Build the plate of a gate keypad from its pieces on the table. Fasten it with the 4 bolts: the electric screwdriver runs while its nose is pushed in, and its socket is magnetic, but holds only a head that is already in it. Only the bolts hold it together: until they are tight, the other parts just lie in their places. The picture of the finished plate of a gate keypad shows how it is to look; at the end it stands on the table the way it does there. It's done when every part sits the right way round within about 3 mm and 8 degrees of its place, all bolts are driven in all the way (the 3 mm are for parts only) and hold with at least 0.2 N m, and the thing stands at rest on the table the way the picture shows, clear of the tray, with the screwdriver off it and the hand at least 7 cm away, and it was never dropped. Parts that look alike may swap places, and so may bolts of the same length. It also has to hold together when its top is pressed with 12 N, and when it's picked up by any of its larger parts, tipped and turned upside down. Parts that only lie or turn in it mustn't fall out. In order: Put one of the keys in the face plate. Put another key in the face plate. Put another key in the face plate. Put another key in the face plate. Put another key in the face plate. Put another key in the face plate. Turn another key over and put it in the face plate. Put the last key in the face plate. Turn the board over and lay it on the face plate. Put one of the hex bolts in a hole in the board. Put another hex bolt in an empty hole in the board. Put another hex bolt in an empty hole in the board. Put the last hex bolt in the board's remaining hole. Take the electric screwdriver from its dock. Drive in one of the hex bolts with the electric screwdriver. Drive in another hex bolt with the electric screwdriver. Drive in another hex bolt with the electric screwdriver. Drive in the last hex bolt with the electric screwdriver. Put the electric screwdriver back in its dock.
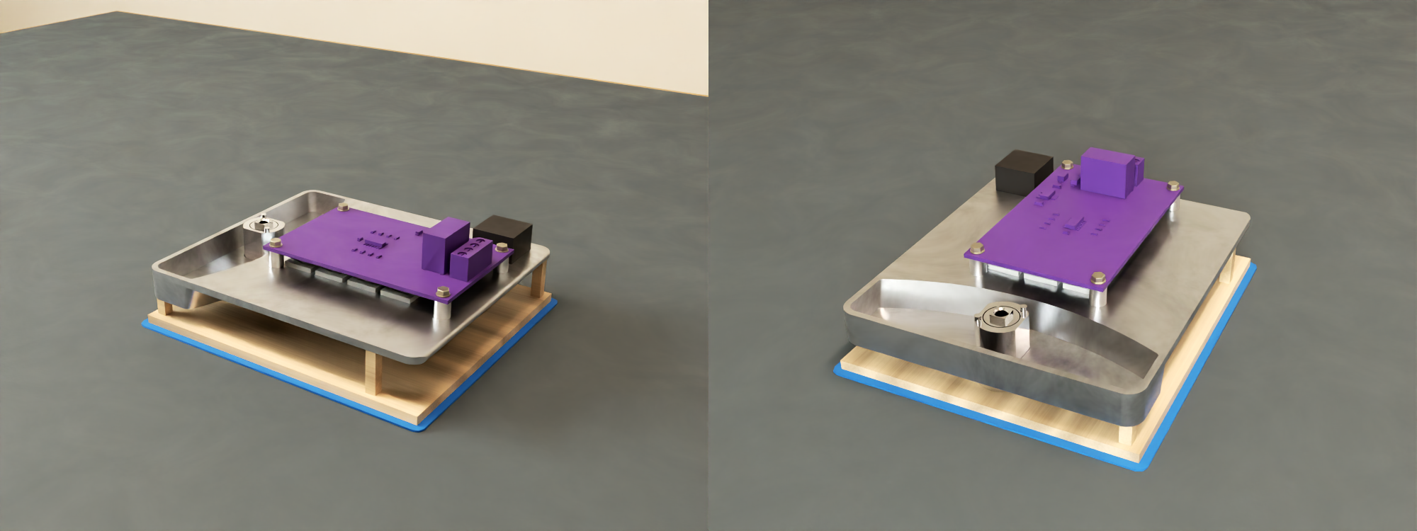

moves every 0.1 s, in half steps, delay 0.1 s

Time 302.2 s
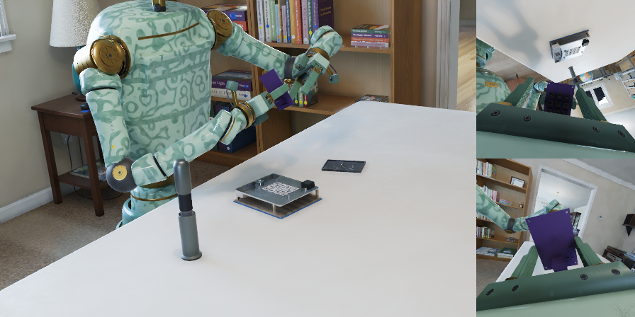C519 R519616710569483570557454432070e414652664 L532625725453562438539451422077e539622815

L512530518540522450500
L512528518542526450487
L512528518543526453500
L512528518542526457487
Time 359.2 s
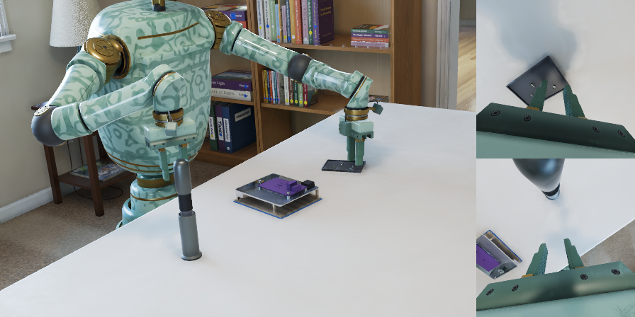C519 R452638617500600505408502460033e384605627 L569669709493599492538496408027e541616773

L497504501
L497508501
L499508502
L497508501
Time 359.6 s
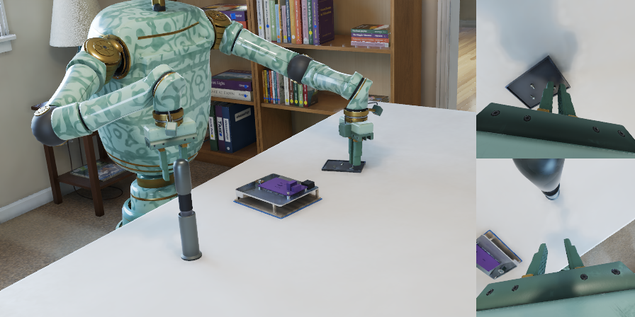C519 R452638617500600505408502460033e384605627 L569671709493599492538496408011e540617773

L497508501
L500508500500502500500
L500506500
L500506500
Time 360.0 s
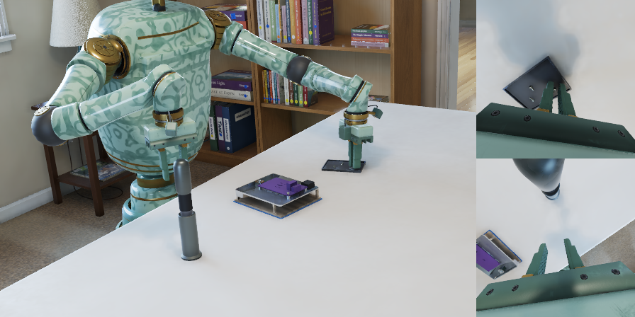C519 R452638617500600505408502460033e384605627 L568673708492599492537496407011e540618773

L497506501
L497506501
L499506502
L499498502
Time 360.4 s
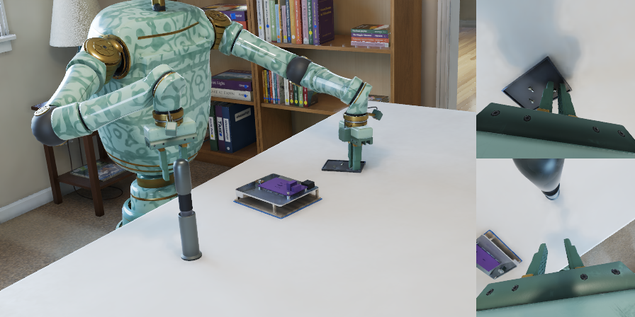C519 R452638617500600505408502460033e384605627 L568673709493599492537495407011e539618773

hold
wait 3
L500500500
hold
hold
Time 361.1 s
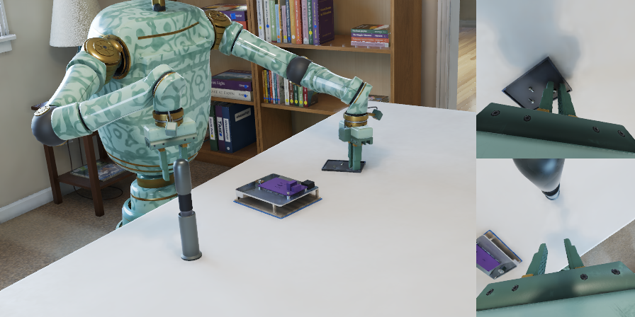C519 R452638617500600505408502460033e384605627 L568673709493599492537496407011e539618773

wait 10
L502498501500500500497
hold
L501498503500500500497
hold
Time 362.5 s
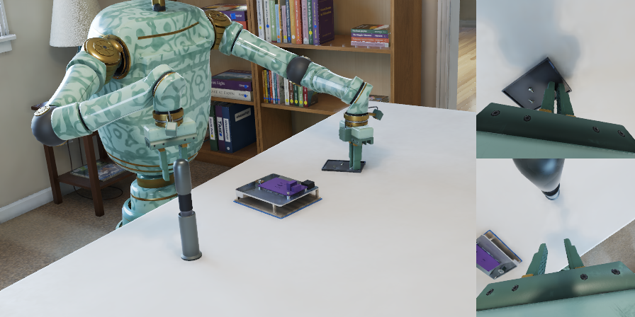C519 R452638617500600505408502460033e384605627 L569673709493599492537496407007e540618773

hold
L498500499
hold
hold
hold
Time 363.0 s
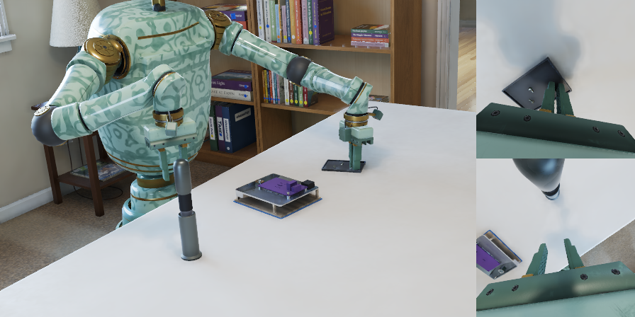C519 R452638617500600505408502460033e384605627 L569673709493599492537496407006e539618773

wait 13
L492488494497502497500
L478474486496506494500
L458464472488516486500
L439462455479528478500
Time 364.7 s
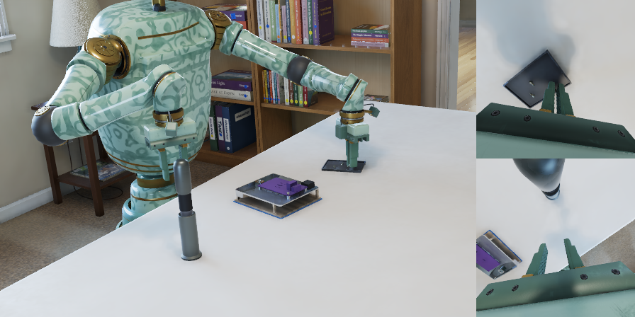C519 R452638617500600505408502460033e384605627 L564669705497599488531489406006e540618775

L426468450474534470500
L422474448474538463500
L422476448476538460500
L424476449478538458500
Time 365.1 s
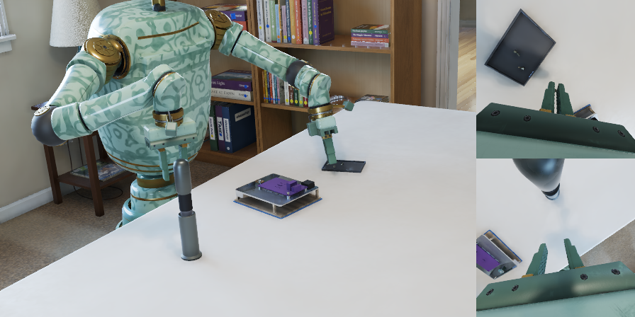C519 R452638617500600505408502460033e384605627 L547663695517593468499467405006e538624780

L426478450480538455500
L426480450481536451500
L428480450482534449500
L428478450485532448500
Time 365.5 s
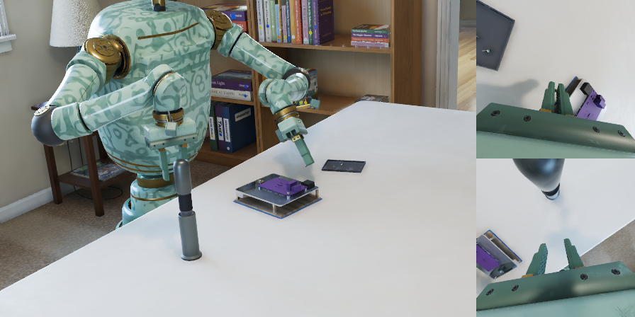C519 R452638617500600505408502460033e384605627 L531660685536577448461462416006e534629776

L428478450488528445500
L426476450489524443500
L425478447491522444500
L421484445493518445500
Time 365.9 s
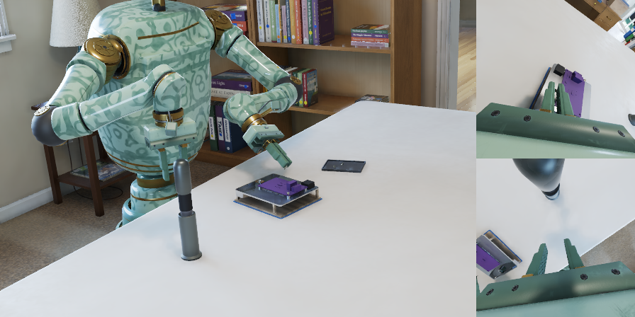C519 R452638617500600505408502460033e384605627 L516656674552554434434477429006e526632765

L428494450495514450500
L437504459495512459500
L459514474496506472500
L478518486499502487500
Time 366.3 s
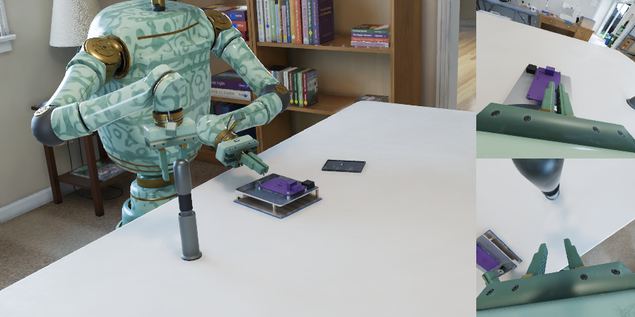C519 R452638617500600505408502460033e384605627 L503657666560534428424497435006e516634754

L490516494500502496500
L496512498
L498506499
hold
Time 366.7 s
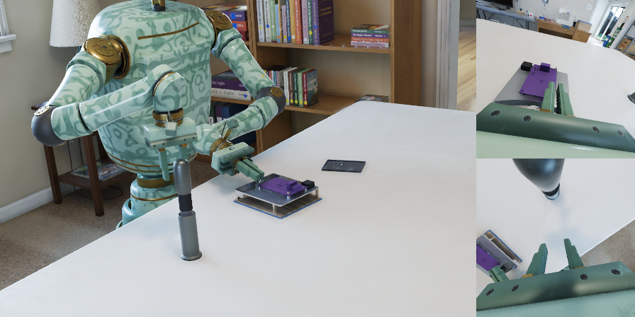C519 R452638617500600505408502460033e384605627 L501660665561533427424499436006e514635753

hold
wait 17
L499500502501500498500
L501504503504502495500
L501508503507502494500
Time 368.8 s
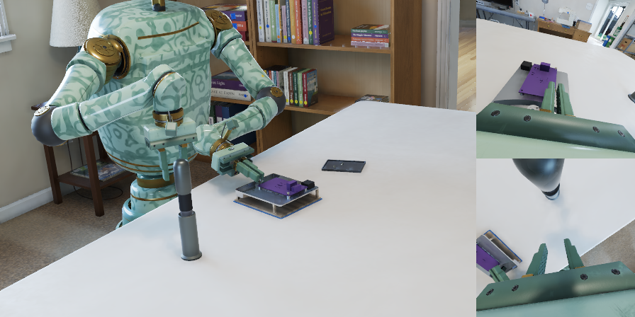C519 R452638617500600505408502460033e384605627 L501660665561533428423501436006e514635753

L502508501
L500506500
L497504501
L497504501
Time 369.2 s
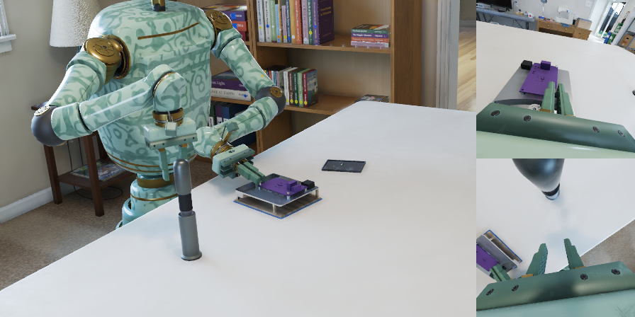C519 R452638617500600505408502460033e384605627 L501662665561533428423503436006e514635753

L500504500
L500498500
hold
hold
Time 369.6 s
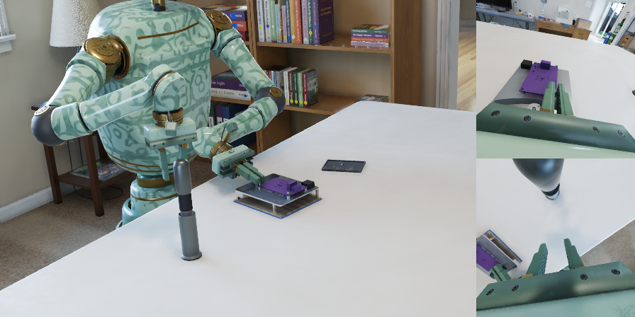C519 R452638617500600505408502460033e384605627 L501662665561533428423503436006e514635753

hold
hold
hold
hold
L499500502
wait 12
L498500499
hold
L499502502
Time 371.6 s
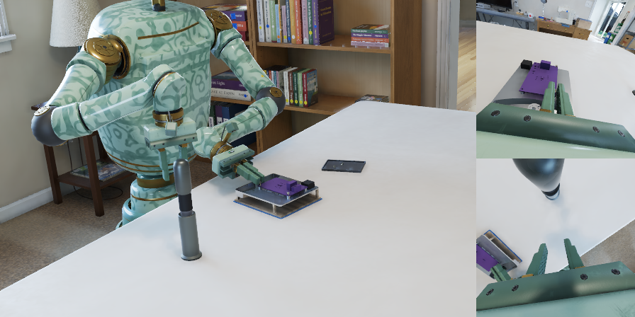C519 R452638617500600505408502460033e384605627 L501662665561533428423503436006e514635753

hold
L499500502
hold
L500500500
hold
L500500500
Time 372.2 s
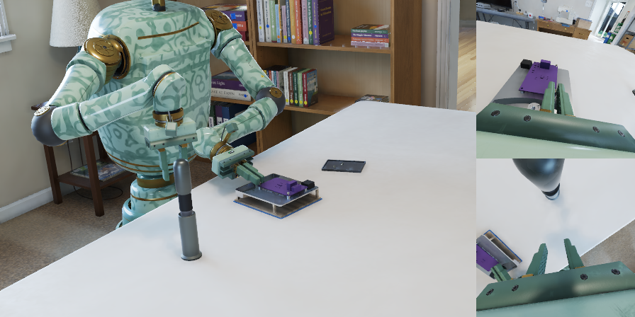C519 R452638617500600505408502460033e384605627 L501662665561533428423503436006e514635753

L500500500
hold
L502500501
L502502501
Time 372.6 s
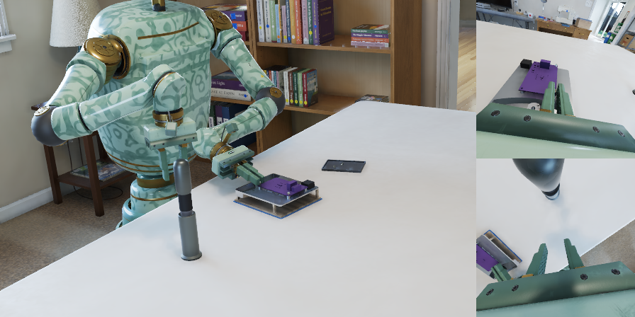C519 R452638617500600505408502460033e384605627 L501662665561533428423503436006e514635753

hold
L500500500
hold
hold
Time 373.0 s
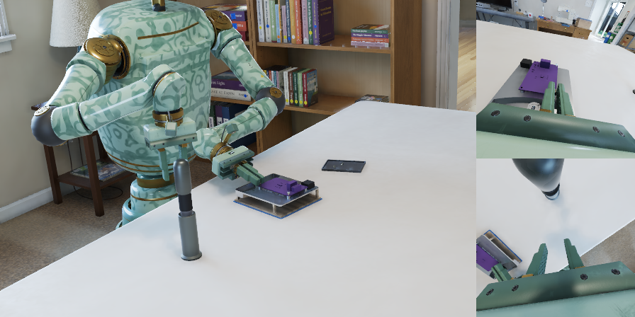C519 R452638617500600505408502460033e384605627 L501663665561533428423503436006e514635753

hold
Le456562542
hold
hold
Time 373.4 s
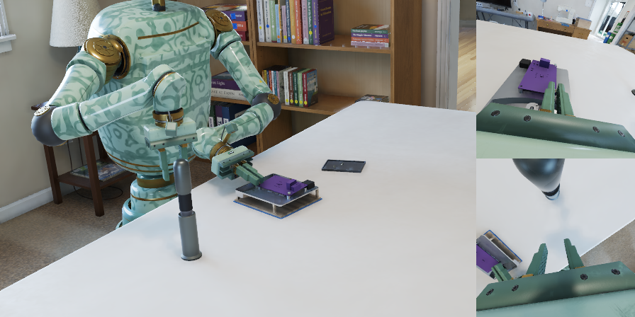C519 R452638617500600505408502460033e384605627 L501662664561534428423503436006e508643758

hold
hold
hold
hold
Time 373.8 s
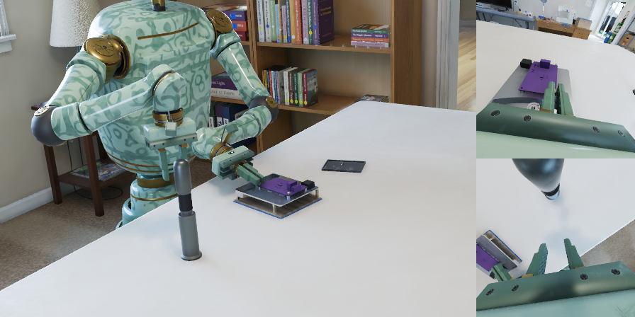C519 R452638617500600505408502460033e384605627 L501663664561533428423503436006e508643758

hold
L501502503
hold
hold
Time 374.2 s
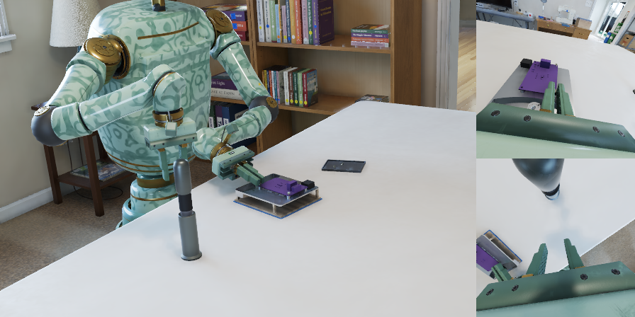C519 R452638617500600505408502460033e384605627 L501663665561533428423503436006e508643759

hold
L500502500
hold
hold
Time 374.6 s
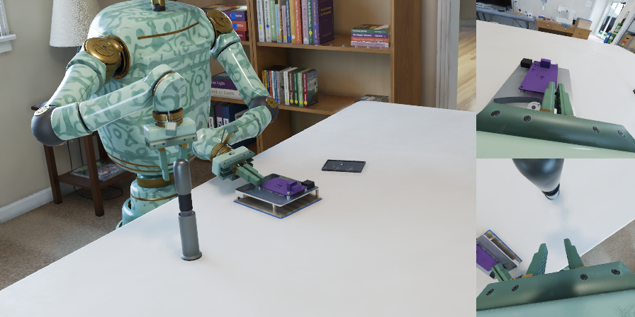C519 R452638617500600505408502460033e384605627 L501663665561533428423503436006e508643759

hold
hold
hold
hold
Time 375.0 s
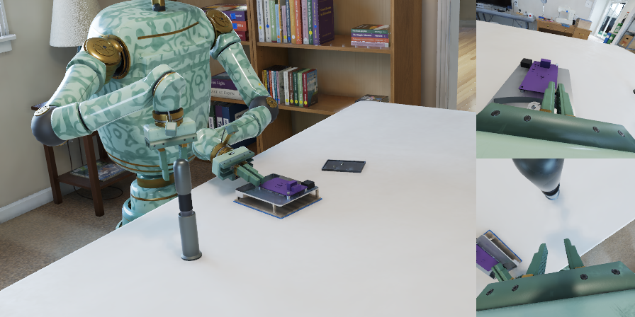C519 R452638617500600505408502460033e384605627 L501663665561533428423503436006e508643759

hold
hold
Le470530520
hold
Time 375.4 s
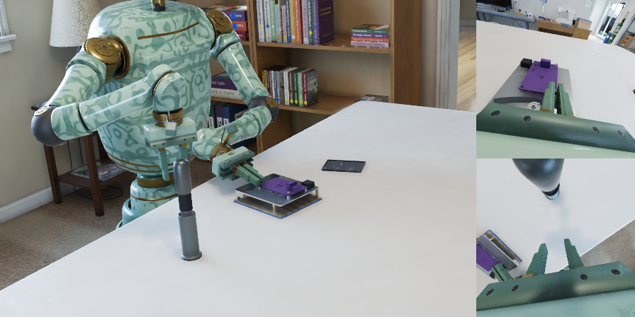C519 R452638617500600505408502460033e384605627 L501663665561533428423503436006e506645760

hold
hold
hold
hold
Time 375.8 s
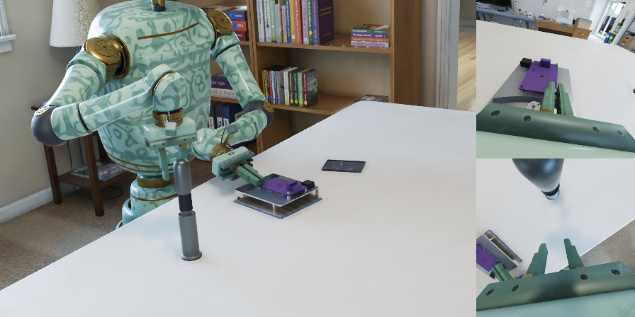C519 R452638617500600505408502460033e384605627 L501663665561533428423503436006e505647761

hold
hold
hold
hold
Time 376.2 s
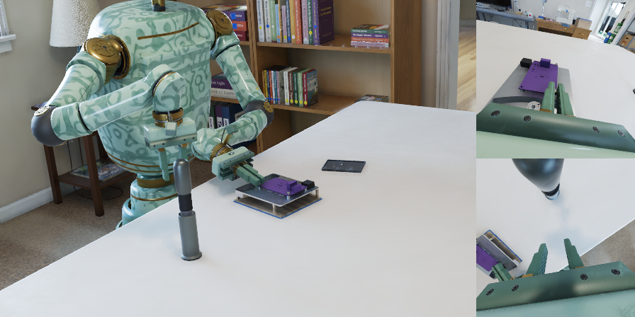C519 R452638617500600505408502460033e384605627 L501663665561533428423503436006e505647761

hold
hold
hold
hold
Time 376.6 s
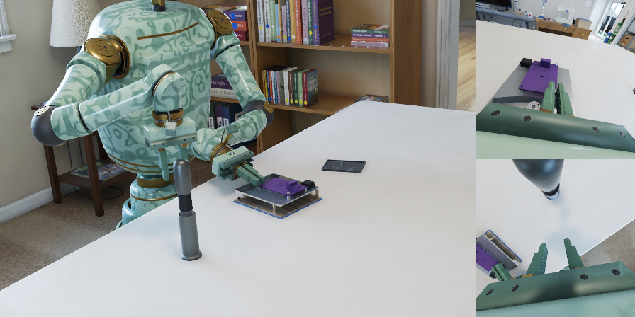C519 R452638617500600505408502460033e384605627 L501663665561533428423503436006e505647761

hold
hold
hold
hold
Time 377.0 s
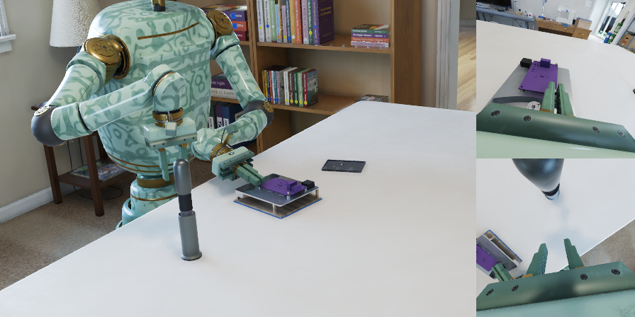C519 R452638617500600505408502460033e384605627 L501663665561533428423503436006e505647761

hold
hold
hold
hold
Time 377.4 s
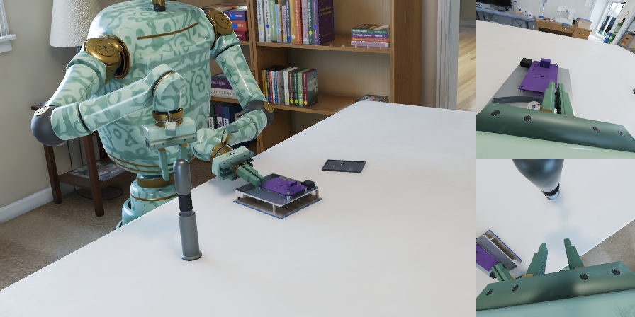C519 R452638617500600505408502460033e384605627 L501663665561533428423503436006e505647761

hold
hold
hold
hold
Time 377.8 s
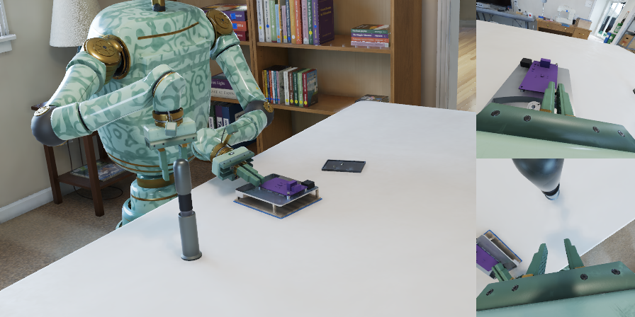C519 R452638617500600505408502460033e384605627 L501663665561533428423503436006e505647761

hold
hold
hold
hold
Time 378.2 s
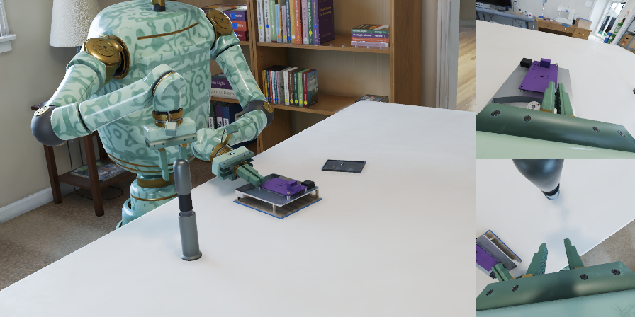C519 R452638617500600505408502460033e384605627 L501663665561533428423503436006e505647761

hold
hold
hold
hold
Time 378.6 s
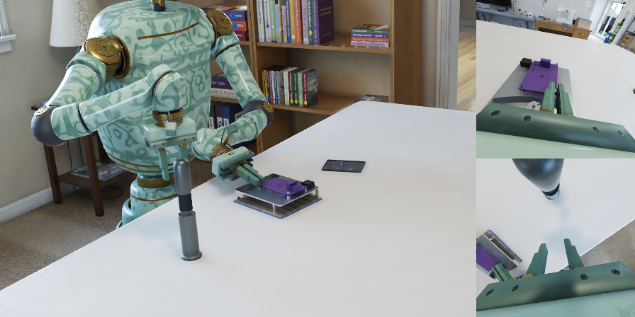C519 R452638617500600505408502460033e384605627 L501663665561533428423503436006e505647761

hold
hold
hold
hold
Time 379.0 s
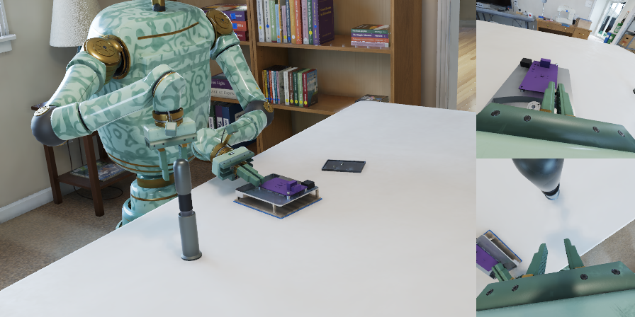C519 R452638617500600505408502460033e384605627 L501663665561533428423503436006e505647761

hold
L502500501500500500504
hold
L500496500
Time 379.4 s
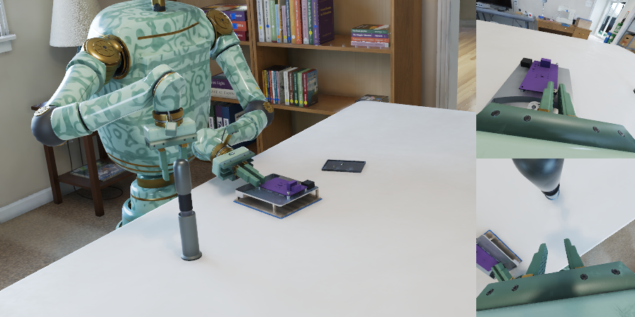C519 R452638617500600505408502460033e384605627 L502663665561533428423503436011e505646761

L500490500
L500486500
L499482502
L500478504499500502505
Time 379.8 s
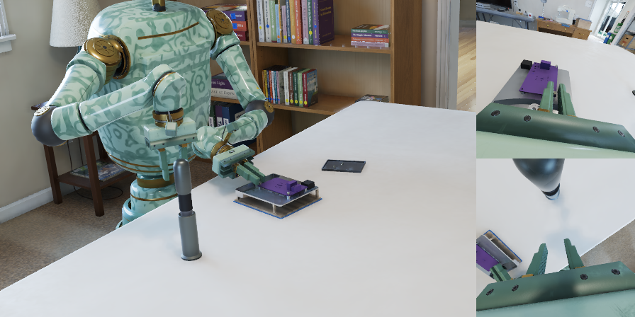C519 R452638617500600505408502460033e384605627 L502661665561533428423503436010e505646761

L509472510496500505500
L522472520491500516500
L538480538485500535500
L552490552478498552504
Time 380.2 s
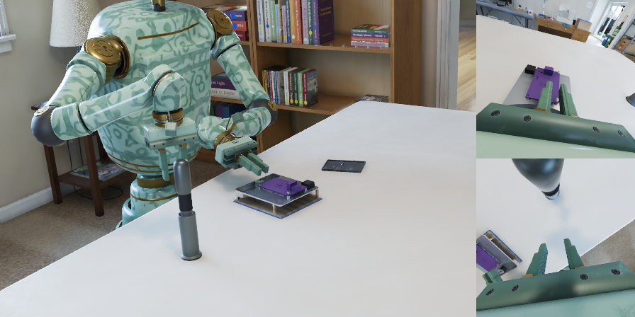C519 R452638617500600505408502460033e384605627 L506656669556537426424488437015e510647768

L558500554476496562500
L558504554477494566503e548492587
L554508553479492567500
L552508552482492568503
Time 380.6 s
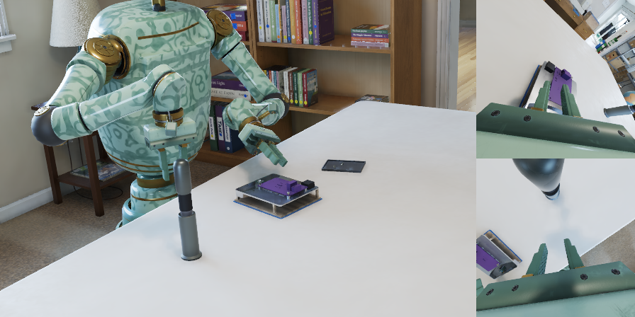C519 R452638617500600505408502460033e384605627 L518657681538547421443445440022e520646786

L553508550486490570500
L552508548490486572503
L552510548493484573500
L554510548496484572503
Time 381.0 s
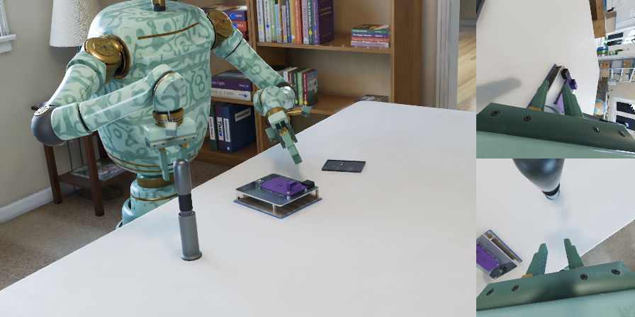C519 R452638617500600505408502460033e384605627 L531659692515557419493419442032e527640801

L554510548500482572500
L553510550506480570500
L553508550508478568500
L551510549510478569500
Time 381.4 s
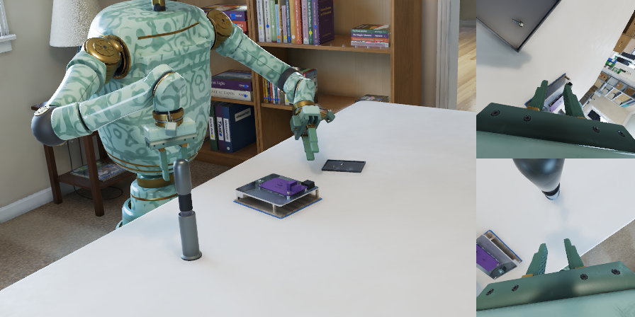C519 R452638617500600505408502460033e384605627 L541660701499563422537428441031e534631811

L550510551515478569500
L550512551518478566504
L550516551521478563500
L550520551524478558497
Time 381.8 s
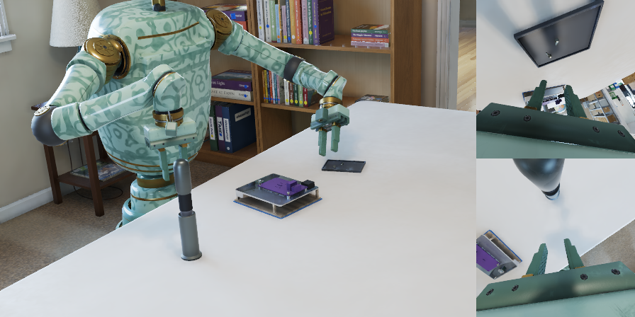C519 R452638617500600505408502460033e384605627 L553662712479567429575464445035e538624813

L541524541521480548500
L532526528517484537500
L519524517510492522500
L510520508507498509500
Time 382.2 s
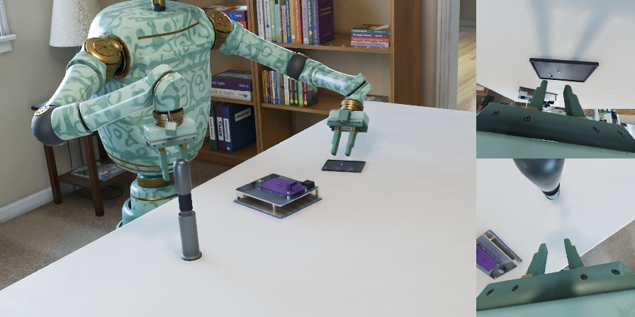C519 R452638617500600505408502460033e384605627 L561667718468568434587494451033e540623809

L502512505
L501506503502498501500
hold
L500500500
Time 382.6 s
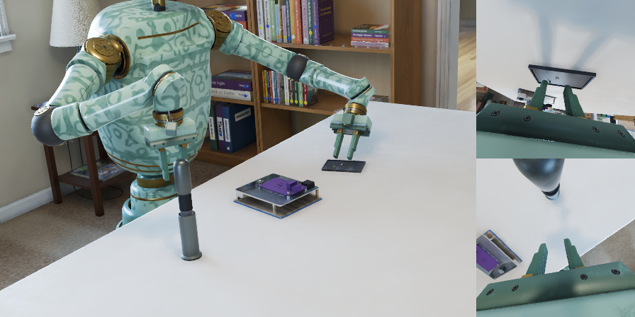C519 R452638617500600505408502460033e384605627 L561669719467569435588497452033e540623808

hold
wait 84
L499496502503500499500
L500492504508500497500
L502488505519500491500
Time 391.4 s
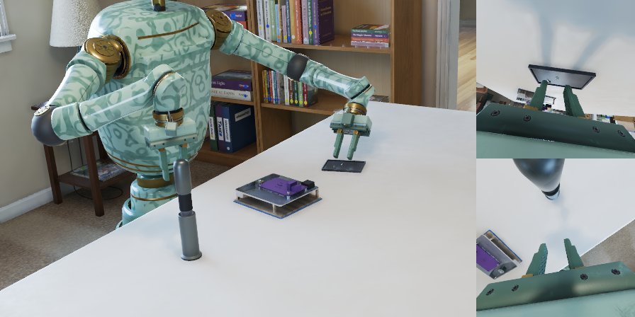C519 R452638617500600505408502460033e384605627 L561668719468571437588497452033e540622808

L502492505536498480500
L502498505550498473500
L500502504555496471500
L501502503554496470500
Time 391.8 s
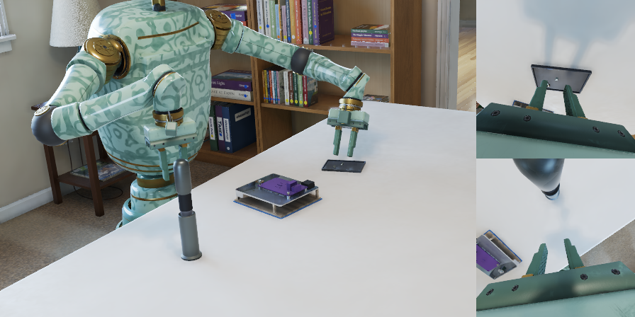C519 R452638617500600505408502460033e384605627 L561667719483592463588497452033e545615801

L503500503546496474500
L501502503534498480500
L500508504520500489500
L500510504510500496500
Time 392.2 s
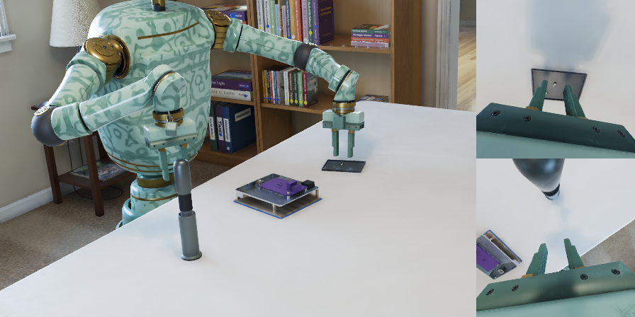C519 R452638617500600505408502460033e384605627 L561668718498599488588496453033e546611791

hold
hold
hold
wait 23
L500500500501500498481
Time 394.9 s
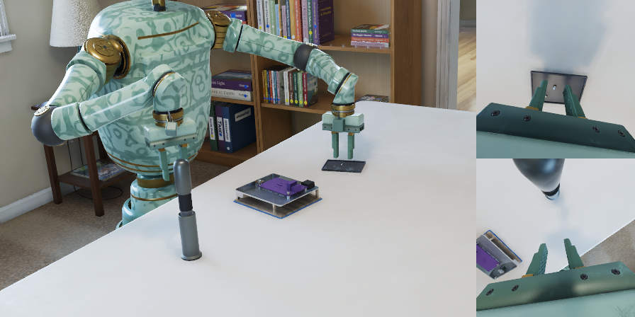C519 R452638617500600505408502460033e384605627 L561669719499599490588496453033e546611791

L500502500
L498506499500502500500
L498510499
L499510502500502500500
